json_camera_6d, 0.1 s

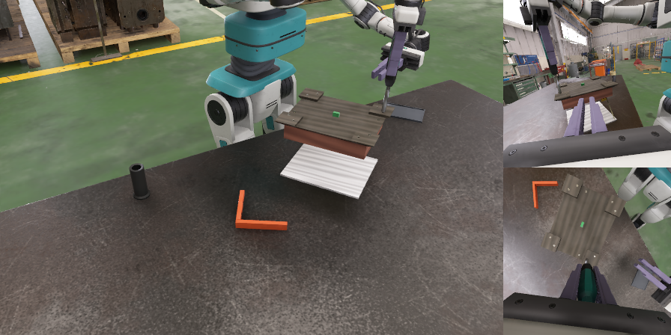R 366 -261 1157, -4 80 60, 22 -58 79, 27. L 393 -289 1372, -69 53 -49, -72 -41 56, 13. Base. Camera 802, 0 -81 -59
{"right": {"position": [0.366, -0.261, 1.157], "rotation": [-0.974, -0.165, 0.153, 0.221, -0.577, 0.786], "gripper": 0.027}, "left": {"position": [0.393, -0.289, 1.372], "rotation": [-0.097, -0.739, -0.666, -0.720, -0.410, 0.559], "gripper": 0.013}, "base": [0.000, 0.000, 0.000]}

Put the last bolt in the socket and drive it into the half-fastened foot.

{"right": {"position": [0.366, -0.255, 1.163], "rotation": [-0.974, -0.164, 0.154, 0.221, -0.578, 0.786], "gripper": 0.000}, "left": {"position": [0.393, -0.288, 1.372], "rotation": [-0.096, -0.738, -0.668, -0.720, -0.412, 0.559], "gripper": 0.013}, "base": [0.000, 0.000, 0.000]}
